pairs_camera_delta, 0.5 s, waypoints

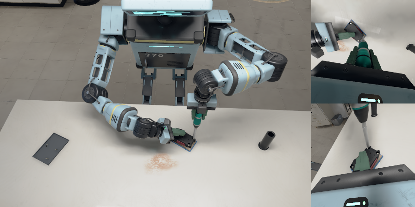R 124 137 1182, 87 15 47, 21 76 -62, 0. L 180 54 1068, 0 64 77, 100 4 -4, 32. Base. Camera 1073, 0 -63 -78

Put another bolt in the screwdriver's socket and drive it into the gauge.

R: position x=+0 y=+0 z=+0 rotation rx=-0.1 ry=+0.0 rz=+0.0 | L: position x=-1 y=+5 z=+5 grip=-32 | base forward=+0 left=+0 turn_left=+0.0
